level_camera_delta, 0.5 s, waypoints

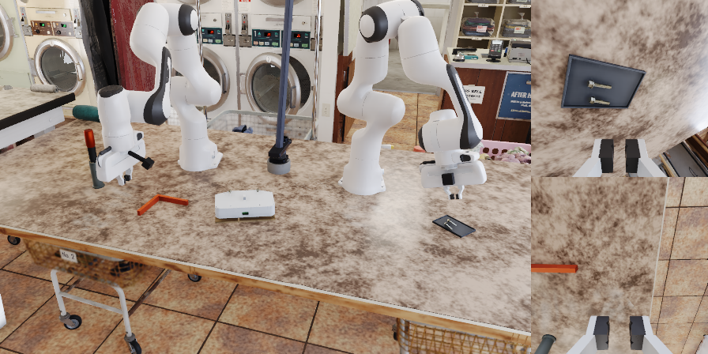R -441 606 1233, 0 100 0, -33 0 -95, 17. L 626 700 1287, 18 91 -36, 76 -36 -54, 9. Camera 808, 0 44 90, 100 0 0

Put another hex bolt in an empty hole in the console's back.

R500500500 L497500507473433527501
